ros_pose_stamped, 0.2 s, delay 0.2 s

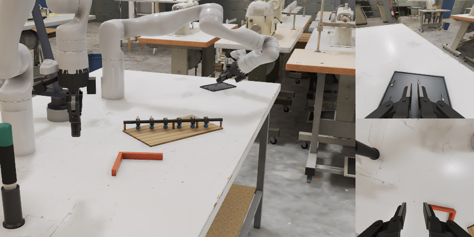R 349 -481 931, 0 -1 -100, -45 89 -1, 34. L 458 654 806, -74 37 -56, 45 89 0, 11. Camera 946 -1485 1326, -30 90 -31, 95 32 1
right_pose: {position: {x: 0.3486, y: -0.4813, z: 0.9312}, orientation: {x: -0.234, y: 0.972, z: -0.003, w: 0.001}}
right_gripper: {position: 0.0342}
left_pose: {position: {x: 0.4584, y: 0.6539, z: 0.8061}, orientation: {x: -0.203, y: -0.861, z: -0.108, w: 0.454}}
left_gripper: {position: 0.0114}

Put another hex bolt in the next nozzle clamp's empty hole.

left_pose: {position: {x: 0.4552, y: 0.6666, z: 0.7975}, orientation: {x: -0.191, y: -0.857, z: -0.104, w: 0.468}}
